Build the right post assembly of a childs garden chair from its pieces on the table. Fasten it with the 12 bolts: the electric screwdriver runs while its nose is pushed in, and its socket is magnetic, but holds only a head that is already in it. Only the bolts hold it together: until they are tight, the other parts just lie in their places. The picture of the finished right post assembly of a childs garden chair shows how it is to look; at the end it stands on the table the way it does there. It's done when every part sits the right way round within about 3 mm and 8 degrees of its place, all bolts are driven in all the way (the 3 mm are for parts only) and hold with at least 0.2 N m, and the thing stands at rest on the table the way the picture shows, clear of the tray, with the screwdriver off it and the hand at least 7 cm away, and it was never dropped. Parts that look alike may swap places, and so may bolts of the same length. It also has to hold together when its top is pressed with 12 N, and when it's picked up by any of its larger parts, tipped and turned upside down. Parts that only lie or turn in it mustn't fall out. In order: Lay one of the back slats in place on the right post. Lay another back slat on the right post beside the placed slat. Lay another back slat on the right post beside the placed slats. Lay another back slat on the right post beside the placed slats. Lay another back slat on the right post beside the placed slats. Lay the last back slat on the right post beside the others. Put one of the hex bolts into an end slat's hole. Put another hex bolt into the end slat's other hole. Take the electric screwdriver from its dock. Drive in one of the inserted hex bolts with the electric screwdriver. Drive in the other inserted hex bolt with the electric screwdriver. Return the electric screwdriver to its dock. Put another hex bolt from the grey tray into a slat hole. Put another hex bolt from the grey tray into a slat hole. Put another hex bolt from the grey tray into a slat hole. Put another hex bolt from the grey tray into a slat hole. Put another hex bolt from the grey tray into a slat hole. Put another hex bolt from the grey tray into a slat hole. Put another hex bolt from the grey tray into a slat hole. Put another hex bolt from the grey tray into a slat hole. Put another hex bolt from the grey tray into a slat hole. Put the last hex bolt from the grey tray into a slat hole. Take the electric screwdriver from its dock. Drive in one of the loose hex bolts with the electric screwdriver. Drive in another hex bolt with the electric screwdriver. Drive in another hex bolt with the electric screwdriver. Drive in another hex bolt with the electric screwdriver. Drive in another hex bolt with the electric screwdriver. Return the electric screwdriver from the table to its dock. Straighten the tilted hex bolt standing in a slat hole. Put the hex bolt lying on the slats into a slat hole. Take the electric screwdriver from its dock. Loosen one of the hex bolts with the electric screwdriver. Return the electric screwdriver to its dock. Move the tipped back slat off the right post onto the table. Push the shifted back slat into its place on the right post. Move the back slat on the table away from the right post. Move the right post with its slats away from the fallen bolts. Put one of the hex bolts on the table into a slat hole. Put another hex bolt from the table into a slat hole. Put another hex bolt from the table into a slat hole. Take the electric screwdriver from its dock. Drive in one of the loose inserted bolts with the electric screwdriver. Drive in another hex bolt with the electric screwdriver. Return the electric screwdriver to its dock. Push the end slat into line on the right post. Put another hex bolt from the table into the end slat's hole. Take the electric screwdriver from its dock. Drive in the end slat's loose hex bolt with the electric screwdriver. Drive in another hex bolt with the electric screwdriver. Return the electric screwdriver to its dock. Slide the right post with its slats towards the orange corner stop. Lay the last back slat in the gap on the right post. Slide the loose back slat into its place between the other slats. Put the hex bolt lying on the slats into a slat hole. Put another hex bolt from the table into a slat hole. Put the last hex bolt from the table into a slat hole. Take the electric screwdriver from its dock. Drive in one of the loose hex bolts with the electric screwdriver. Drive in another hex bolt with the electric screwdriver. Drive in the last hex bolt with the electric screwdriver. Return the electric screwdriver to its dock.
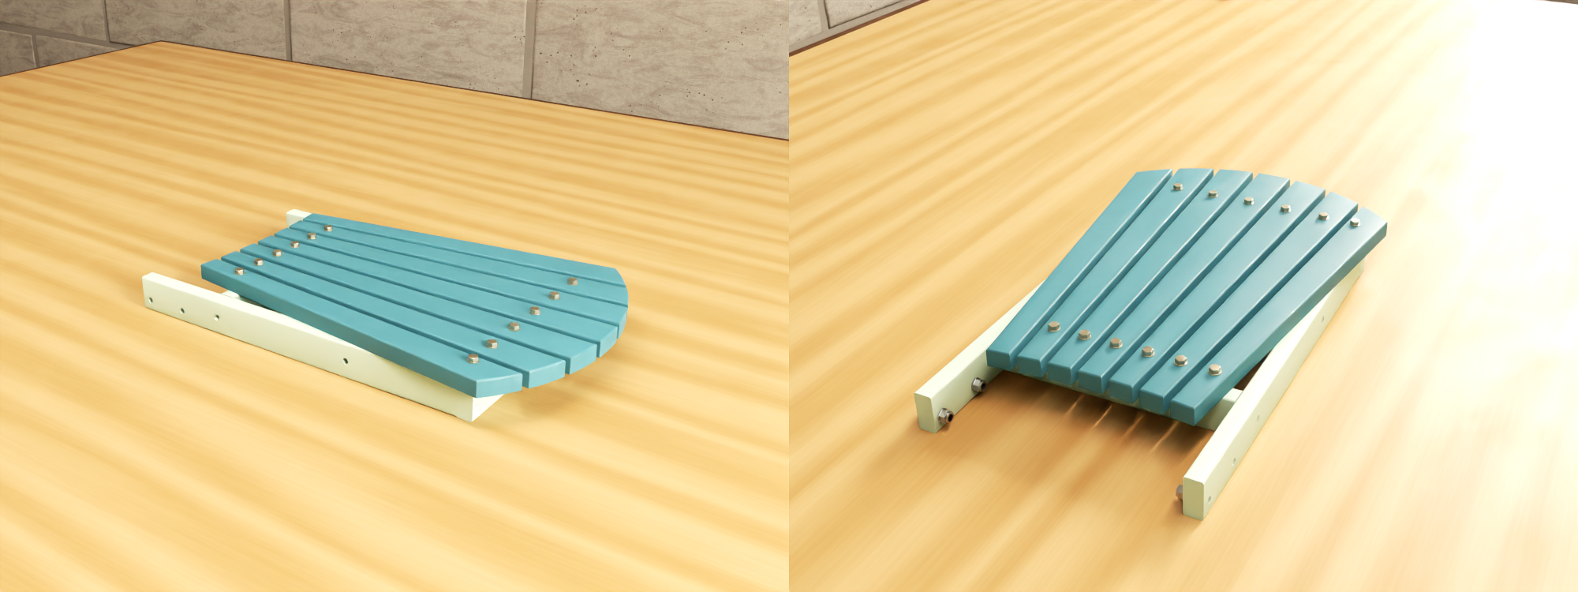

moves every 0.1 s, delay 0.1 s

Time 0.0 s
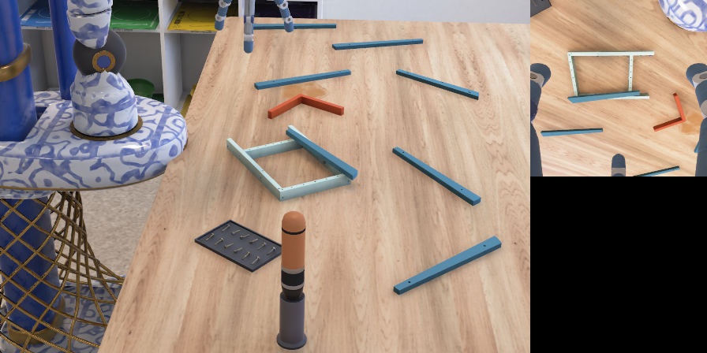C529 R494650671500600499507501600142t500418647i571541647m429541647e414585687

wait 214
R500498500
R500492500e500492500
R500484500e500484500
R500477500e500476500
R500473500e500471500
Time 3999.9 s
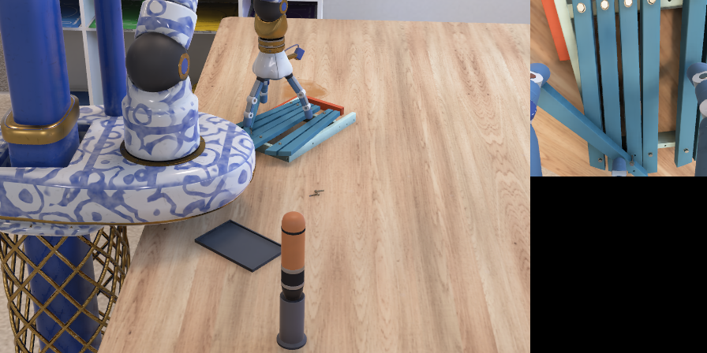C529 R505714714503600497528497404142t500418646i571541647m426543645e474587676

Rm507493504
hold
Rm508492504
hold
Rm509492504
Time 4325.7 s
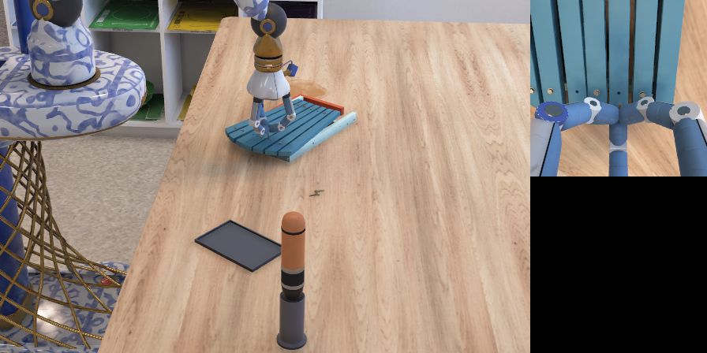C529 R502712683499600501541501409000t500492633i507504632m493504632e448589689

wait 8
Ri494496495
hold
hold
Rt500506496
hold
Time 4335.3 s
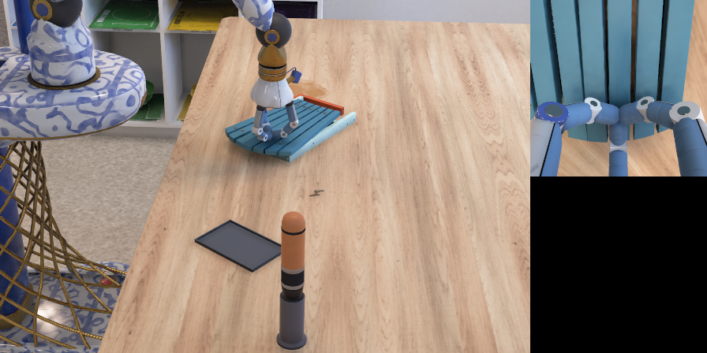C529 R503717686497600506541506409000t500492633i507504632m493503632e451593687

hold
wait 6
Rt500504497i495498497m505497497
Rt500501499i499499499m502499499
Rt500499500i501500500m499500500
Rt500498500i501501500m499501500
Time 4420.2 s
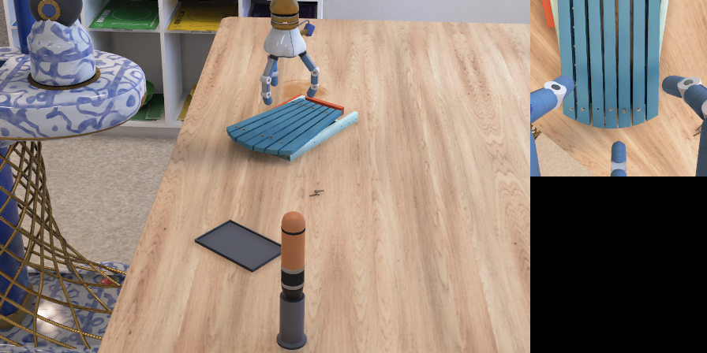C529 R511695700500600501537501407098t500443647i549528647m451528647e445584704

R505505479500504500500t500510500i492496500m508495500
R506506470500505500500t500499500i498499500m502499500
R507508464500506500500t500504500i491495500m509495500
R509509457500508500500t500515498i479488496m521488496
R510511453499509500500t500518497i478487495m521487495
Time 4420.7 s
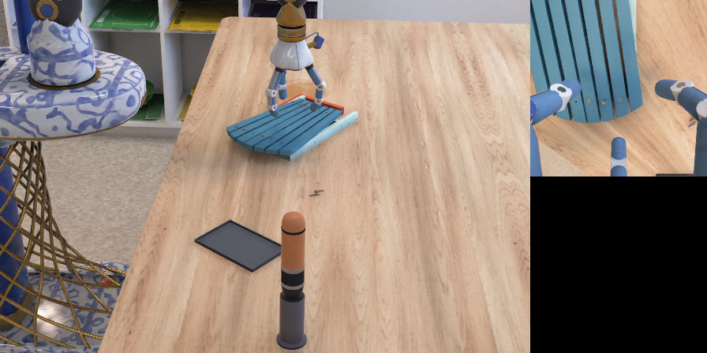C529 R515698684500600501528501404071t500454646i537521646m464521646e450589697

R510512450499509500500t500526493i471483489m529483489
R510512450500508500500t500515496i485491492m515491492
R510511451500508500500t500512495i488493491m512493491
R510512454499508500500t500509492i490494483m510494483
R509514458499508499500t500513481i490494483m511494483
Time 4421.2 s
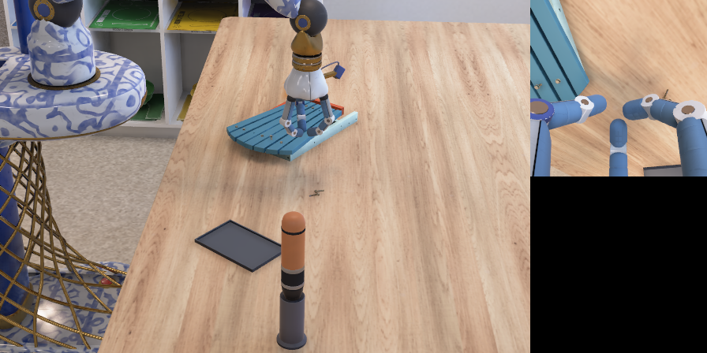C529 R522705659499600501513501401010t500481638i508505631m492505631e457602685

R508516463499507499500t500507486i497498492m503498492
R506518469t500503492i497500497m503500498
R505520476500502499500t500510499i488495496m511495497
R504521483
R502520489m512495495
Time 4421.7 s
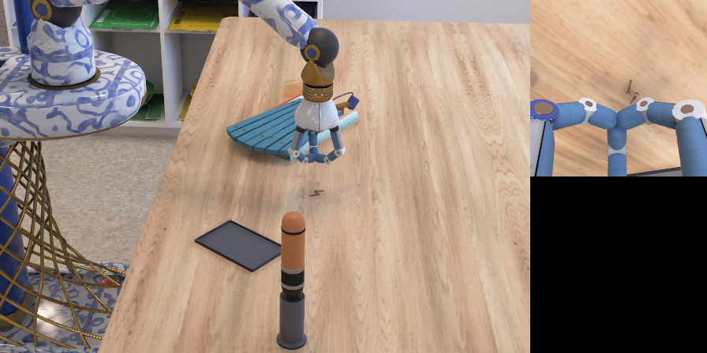C529 R526713645499600501506501400000t500491627i506502627m494502627e461613678

R502517494t500496505i505504505m495504505
R501512496i505504504m495504504
R501507498
hold
hold
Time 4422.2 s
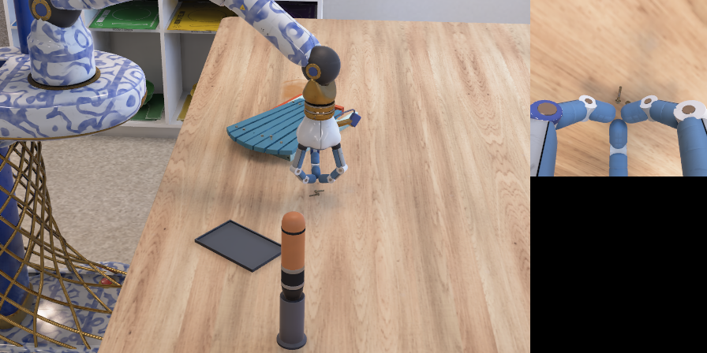C529 R527720643500600501506501400008t500488633i510506632m490506632e462620675

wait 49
R499501500
R499506500499501499500
R499510500498501498500
R499512501498501498500
R500510500499501498500
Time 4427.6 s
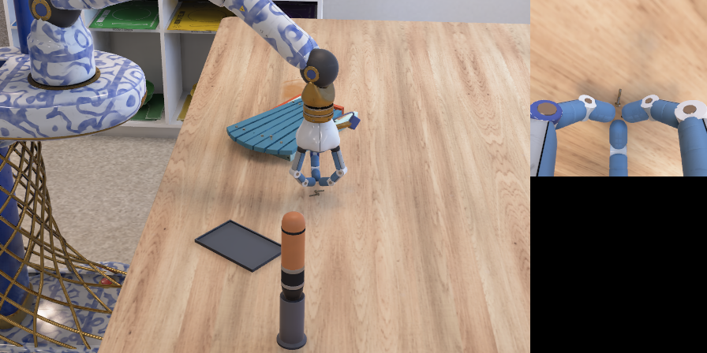C529 R527722643501600500505499400009t500487633i511506633m489506632e463620676

R500509500
R500506500
hold
hold
R499500500
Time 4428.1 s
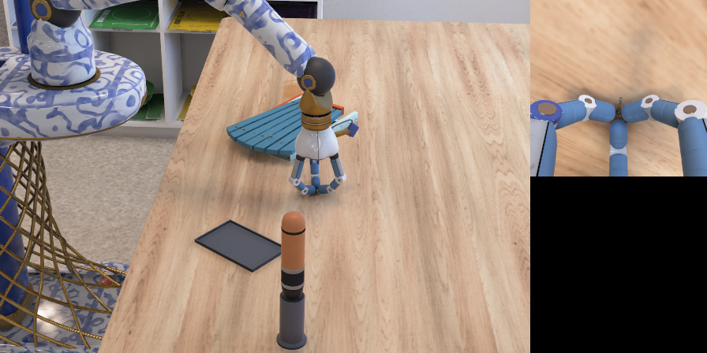C529 R527726643503600499504499400009t500487633i511506633m489506632e463621676

hold
R500500500
hold
hold
R500500500
R500501500
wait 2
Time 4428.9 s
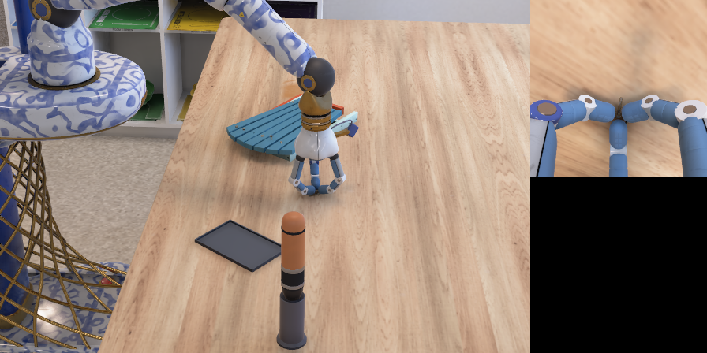C529 R527727643503600499504499400009t500487633i511506633m489506632e463621676

R500500500
R500501500
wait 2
R500500500
R500501500
hold
R500500500
hold
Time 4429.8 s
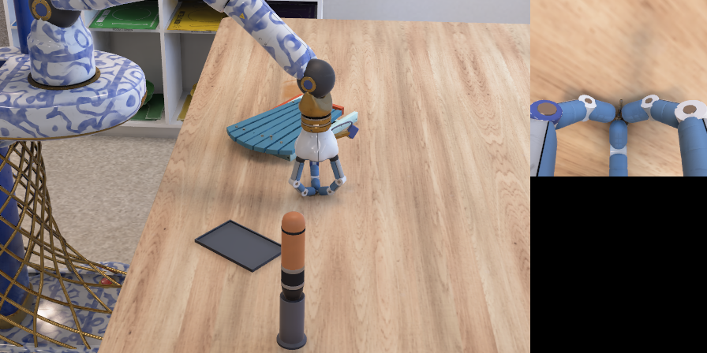C529 R527727643503600499504499400009t500488633i511506633m489506632e463622676

hold
hold
hold
hold
hold
hold
Rt500500499
hold
hold
Rt500500501
Rt500500501
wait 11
Rt500503500i497498500m503499500
Rt500505500i496497500m504498500
Rt500505500i495497500m504498500
Rt500505500i495498500m504497500
Rt500501499i498499498m502499498
Rt500502497i496497495m505497495
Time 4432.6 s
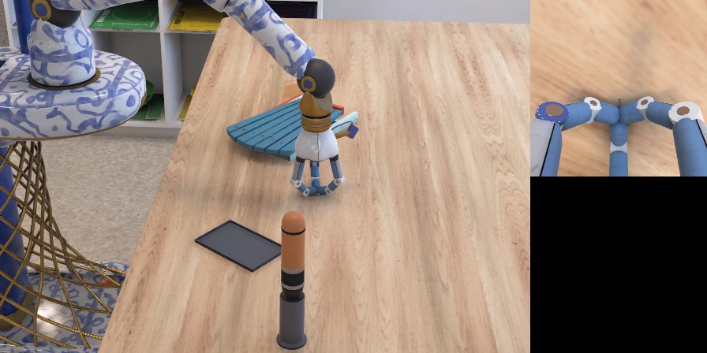C529 R527727643503600499504499400001t500492633i507504634m492505634e463622676

Ri496497495
Ri496498497m504498497
Rt500503498
Ri495498497m504498497
Rt500504498i494497496m505497497
Rt500504497m506497496
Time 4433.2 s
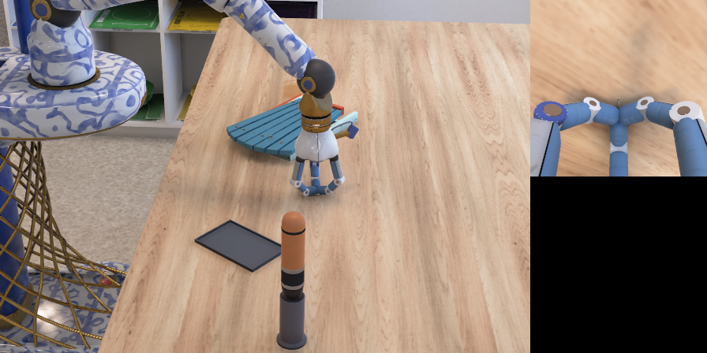C529 R527727643503600499504499400000t500492632i507504632m493504632e463622676

Ri494497495
hold
hold
Rm506496496
hold
hold
hold
Rt500505497
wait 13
Rm505496496
hold
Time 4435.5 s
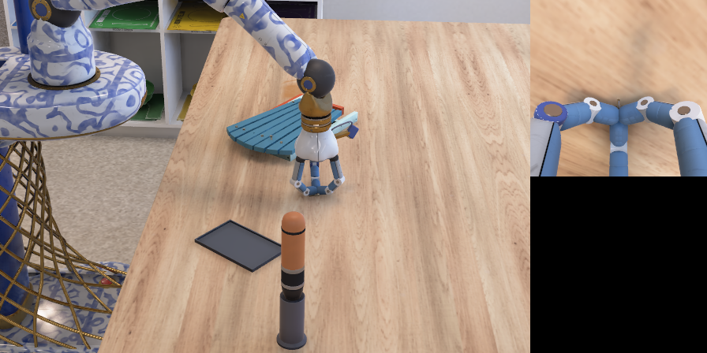C529 R527727643503600499504499400000t500492632i507504632m493504632e463622676

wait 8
Rt500505496
hold
hold
hold
hold
hold
hold
hold
Rm505497496
Ri494496496
hold
hold
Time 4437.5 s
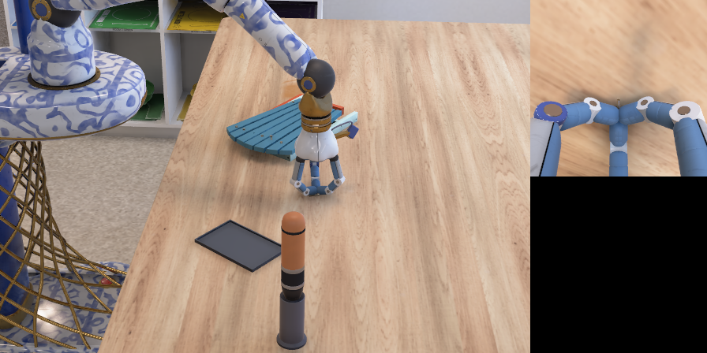C529 R527727643503600499504499400000t500492632i507504632m493504632e463622676

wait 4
R500498500m505497497
R500493500t500504497i495497497m504497498
R500485501m504498498
R500477503
R500472506i496497497
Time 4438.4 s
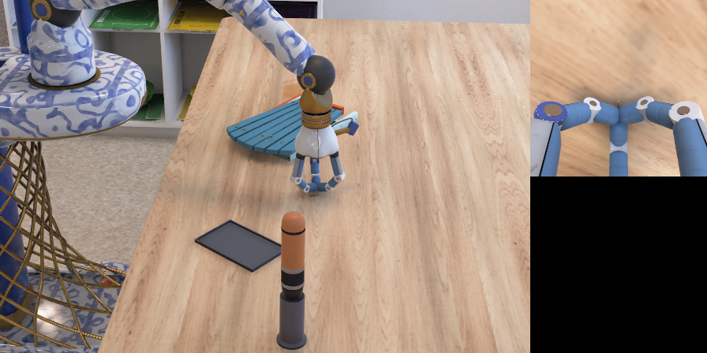C529 R527723643503600499504499400000t500492632i507504632m493504632e462618677

R500467512m503498498
R500466520500498500500
R501474533499494502500i496498497
R502484544498491504500t500503497
R503493549497488505500
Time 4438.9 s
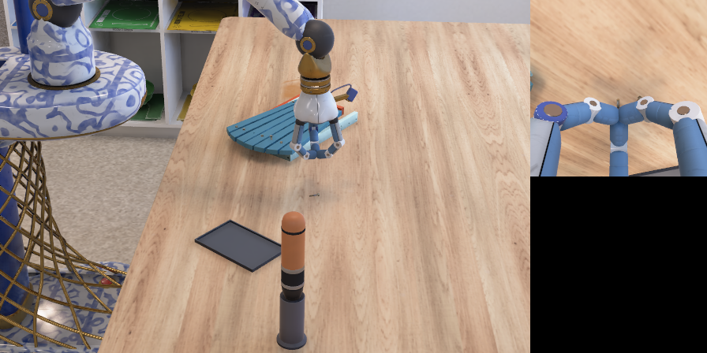C529 R526709651503600498508498400000t500492632i507504632m493504632e459607683

R502497549497486505500
R502499549497486505500
R503500547498486505500
R503501544498487505500
R502502540498489505500
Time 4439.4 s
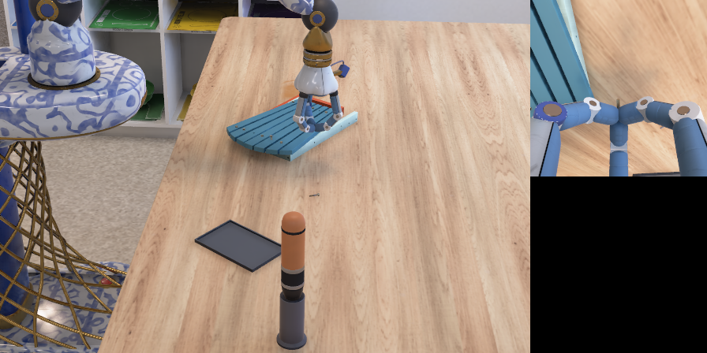C529 R526707679496600492534494406000t500492632i507504632m493504632e461603700

R502504535499491504500
R502506530499493503500
R501510523500496502500
R501513518
R500514511
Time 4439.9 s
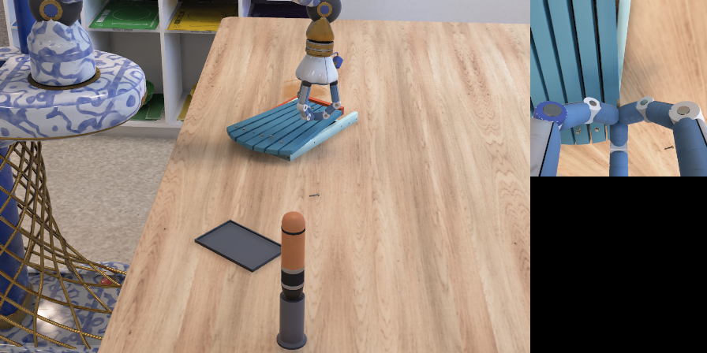C529 R526710694492599488546493411000t500492632i507504632m493504632e462605708

R500512506
R500506502500500499500
R500502500
Rm502497498
hold
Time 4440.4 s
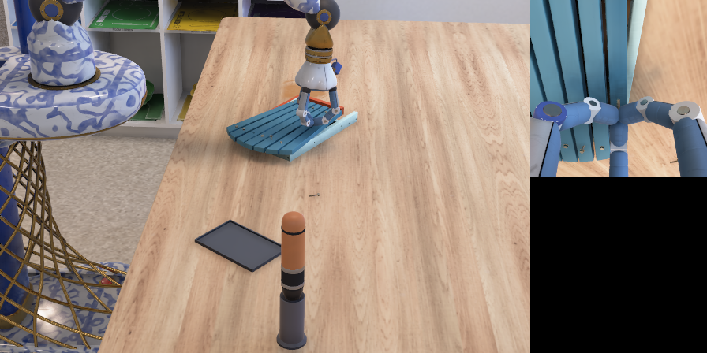C529 R526715697492599489546493411000t500492632i507504632m493504632e463607709

hold
hold
Rm503498498
hold
Rt500504497
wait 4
R498501501
R495504503
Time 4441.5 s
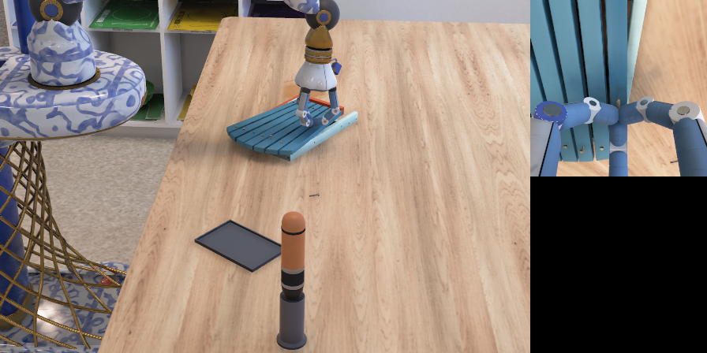C529 R526715697492599489546493411000t500492632i507504632m493504632e463607709

R494506504
R495505504
R497504503
R499502501
R500502500
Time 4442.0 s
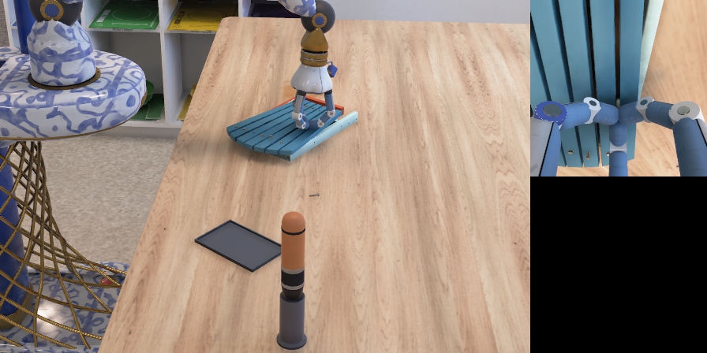C529 R524717699492599489546493411000t500492632i507504632m493504632e463607710

hold
Rt500502498i498499498m501499499
Rt500499500i499500500m501500500
Ri501501500m499500500
Rt500498500i502501500m498501500
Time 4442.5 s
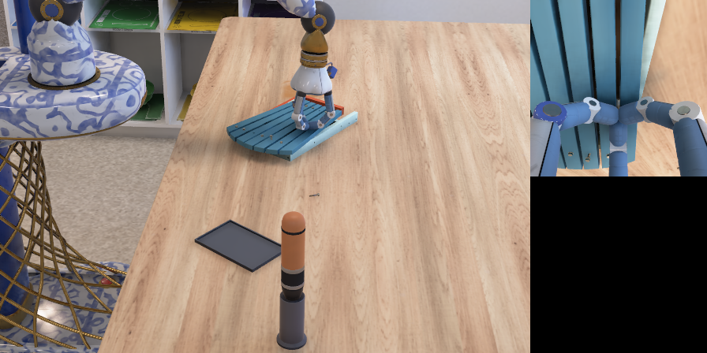C529 R524718699492599489546493411001t500491632i507504632m493504632e463607710

Rt500498500i503501500m497501500
Rt500496500i504502500m496503500
Ri503502500
Rt500497500i502502500
hold
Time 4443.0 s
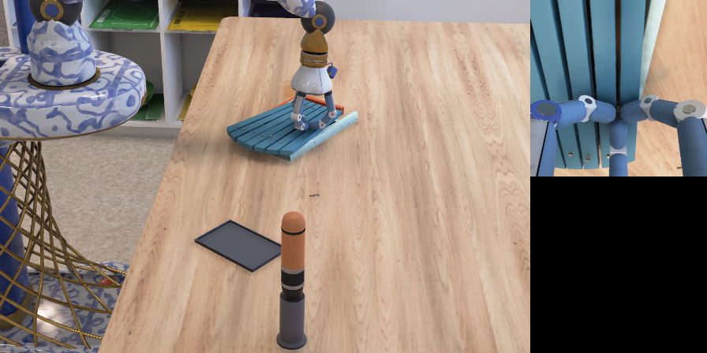C529 R524718699492599489546493411009t500487632i511506632m489506632e463607710

hold
R500500500503500498500
R500500500509500493500
R500499500511500492500
hold
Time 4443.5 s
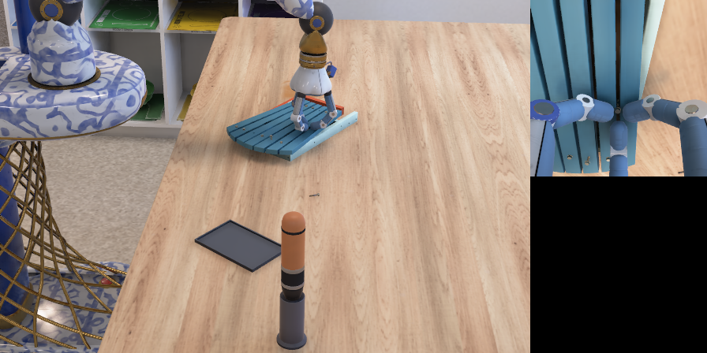C529 R524718699496600494546497411012t500486632i512507632m488507632e462605707

hold
hold
hold
hold
hold
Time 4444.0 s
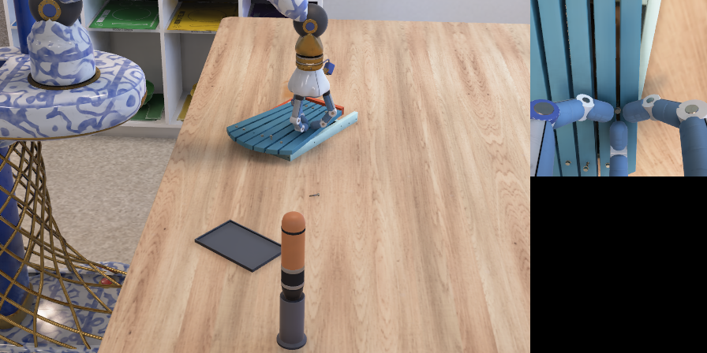C529 R524717699499600500545500411012t500486632i512507632m488507632e461604704

hold
R500501500
R500502500501500500500
hold
R500501499
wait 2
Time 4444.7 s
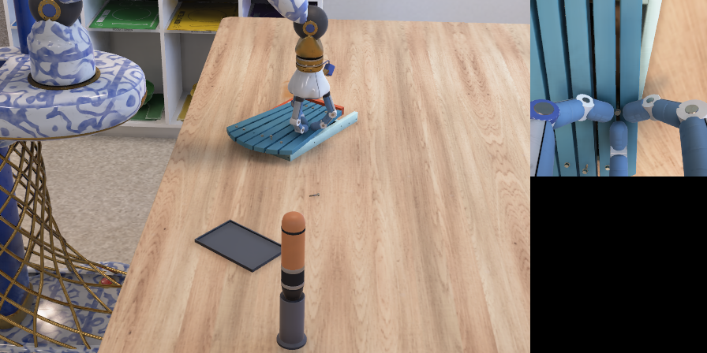C529 R524718699499600501545501411012t500486632i512507632m488507632e462604703

R500500500
hold
R500501500
hold
R500501500
hold
R499501500m500500501
R500500500i501501501
Rt500500501
R500500500
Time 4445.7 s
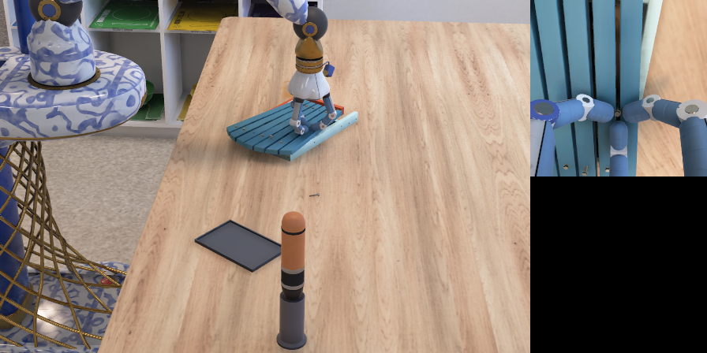C529 R524719699499600501545501411012t500486633i512507632m488507633e462604703

hold
Rm499500500
hold
Ri501500501
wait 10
Rt500500499
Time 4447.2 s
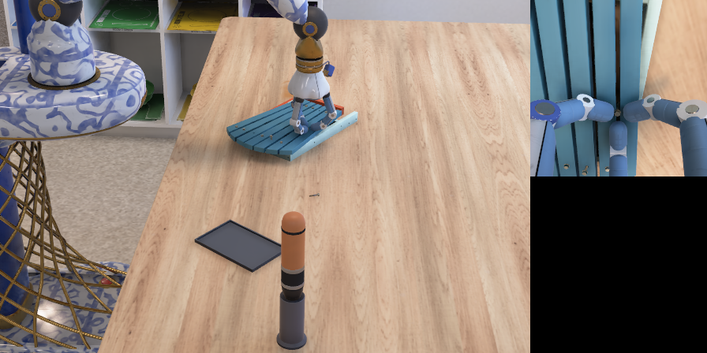C529 R524719699499600501545501411012t500486632i512507633m487507633e462604703

hold
Ri502500501
Rt500500501
Rt500500501
R500500500
R501499500499499499500
R501499500499489499500i501501501
R500499500500475500500
R500500500500467500500i499500500
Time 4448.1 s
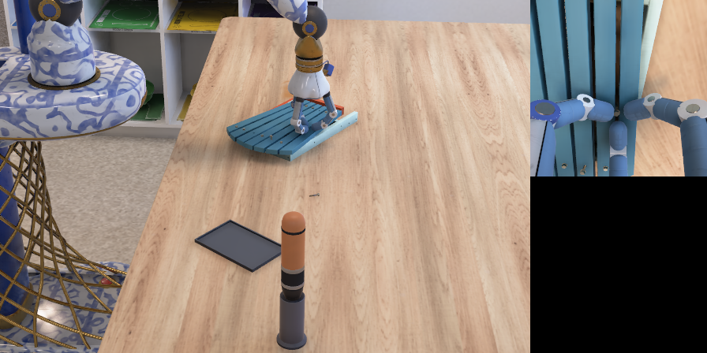C529 R524718699500600500555500416013t500486633i514507633m487507633e461604702

R500500500500467500500i499500499
R500500500500492500500
R500500499500523500500
R500500501500542500500
R500499500500547500500
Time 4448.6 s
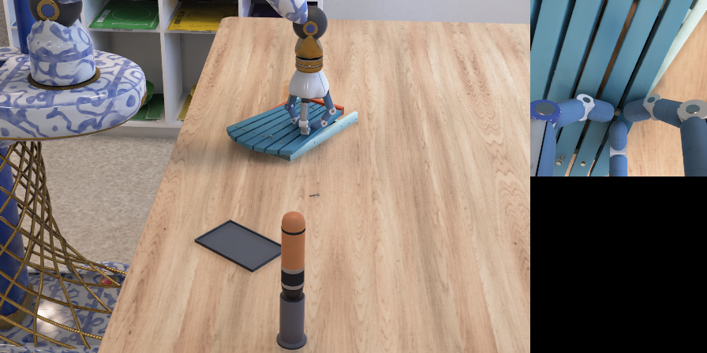C529 R525718699500600500562500422013t500486633i512507632m487507633e461604703

R500499500500547500500
R500500500500544500500
R500500500500514500500
R500500500500478500500
R500499499500465500500
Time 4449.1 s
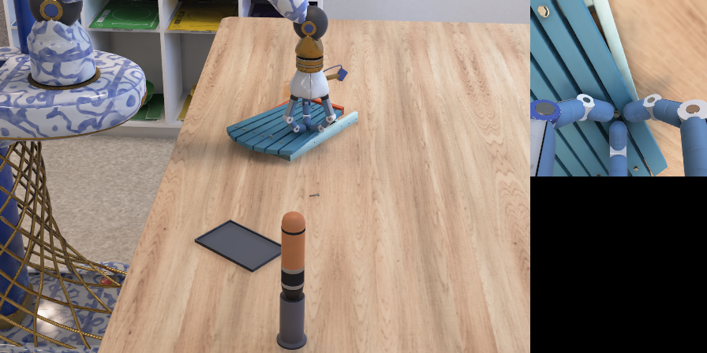C529 R524719699500600500508500400013t500486633i512507632m487507633e462604708

R500499500500472500500
R500499500500485500500
hold
R500500500500499500500
Rt500502500i499499500m502500500
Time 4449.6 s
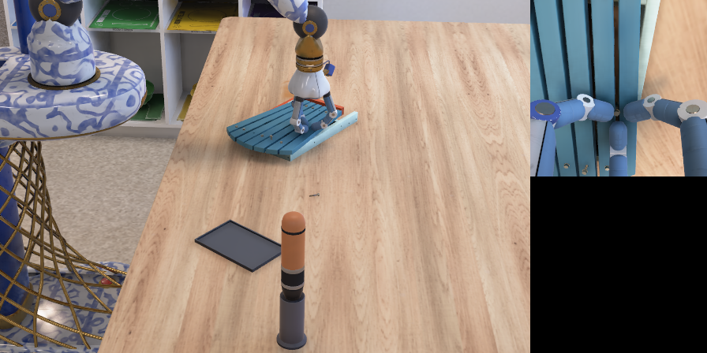C529 R524718699500600500545500411013t500486633i512507632m487507633e462604704

Rt500505500i496497500m505498500
Rt500505500
Rt500505500i496498500m504497500
Rt500505500i495498500m504497500
Rt500505500i496498500m504497500
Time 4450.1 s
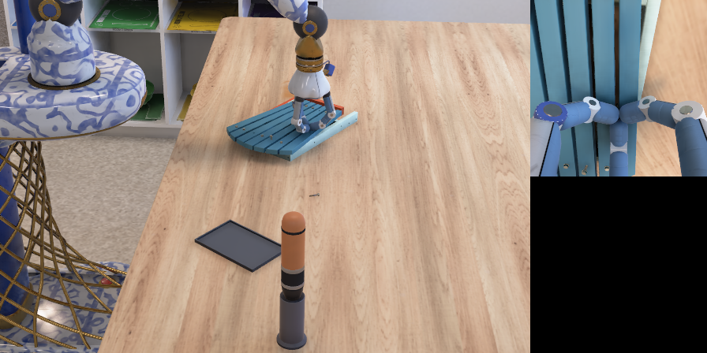C529 R524718699500600500546500411002t500492633i508505633m492505633e462604704

Rt500501499m501499499
Rt500503497i498498497m504498496
Rt500505496i495497495m507496494
R500498499t500506495i493496493m508496493
R500496499i494496495m508496494
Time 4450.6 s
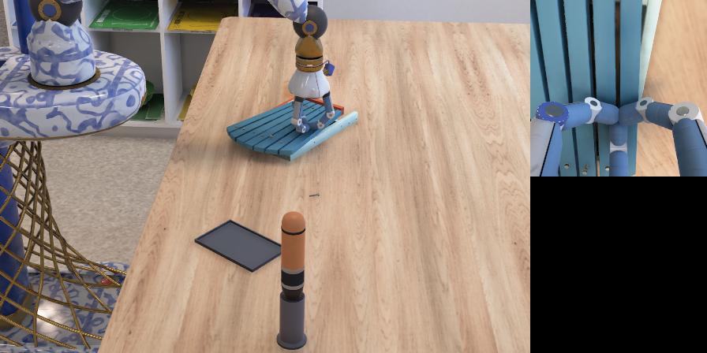C529 R524718699500600500546500411000t500492633i507504632m493504633e461604704

R500492500
R500489500m507496495
R500488500
R500488500
R501489503
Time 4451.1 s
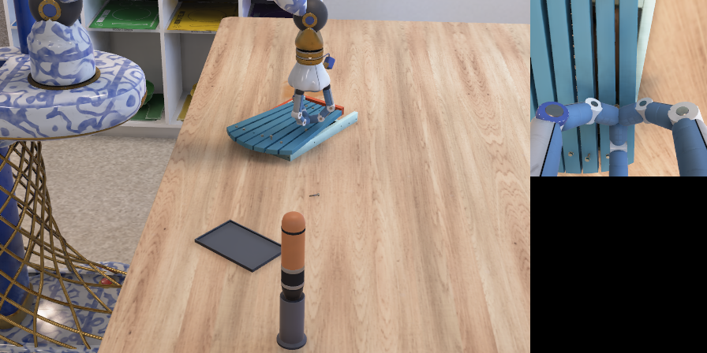C529 R524713699500600500546500411000t500493632i506503632m494503632e460602704

R503489509500501500500
R506492518
R509497525500502500500
R511500530500502500500
R511500531500502500500
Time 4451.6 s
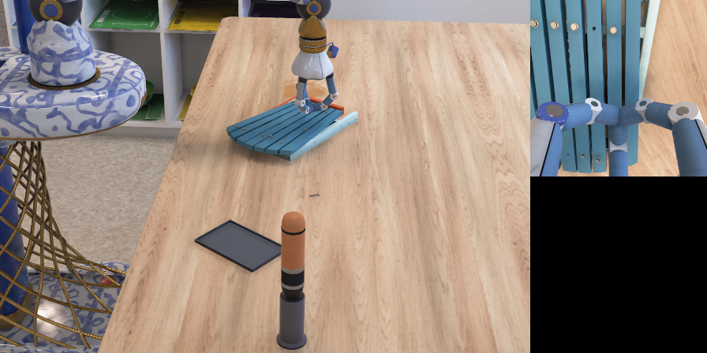C529 R527710709500600500543500410000t500493632i506503632m494503632e460601710

R510500528500502500500
R509500525
R507500521500501499500
R505501518500502499500
R504503512
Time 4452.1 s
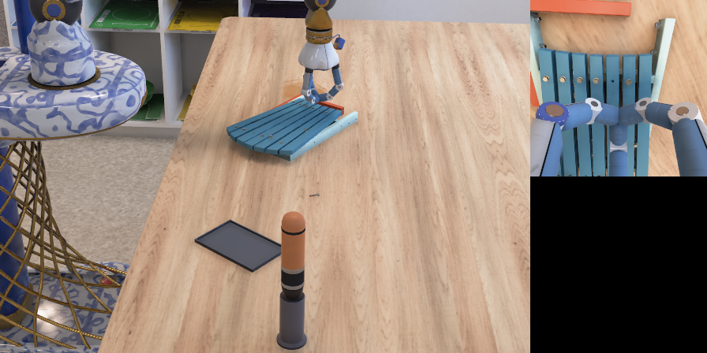C529 R531710722501600500540500409000t500493632i506503632m494503632e461605717

R503506506
R501505502
hold
hold
hold
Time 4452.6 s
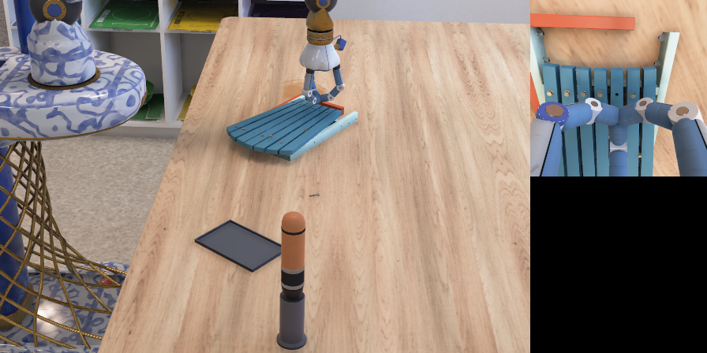C529 R532712723501600500540500408000t500493632i506503632m494503632e462606718

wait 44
R499500498t500505497
R497499491500499501500t500502498i497499497m503498497
R494499483t500496500i503502500m498502500
R491501475501498500500t500493500i506503501m494504501
R489502471501498500500
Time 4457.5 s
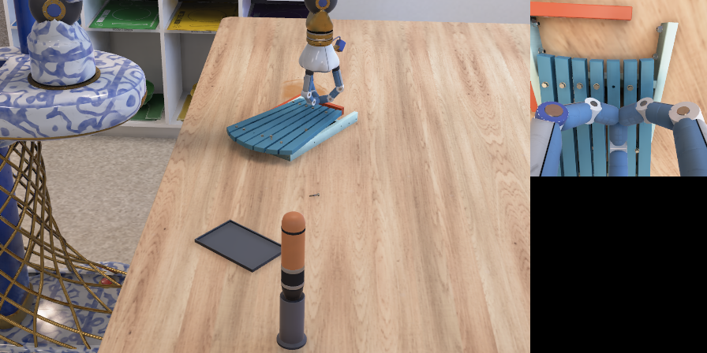C529 R530712718500600500541500409002t500491632i508504631m493504632e462605714

R488502470500498500500i504502501e496493480
R489502472500498500500
R490502474500498500500
R492502478
R493502482500499501500
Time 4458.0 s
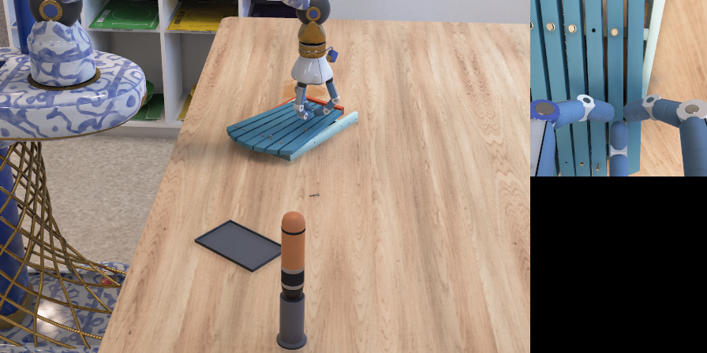C529 R525713704500600501544501410012t500486632i512507633m488507633e460601705

R495501487
R497500493
hold
hold
hold
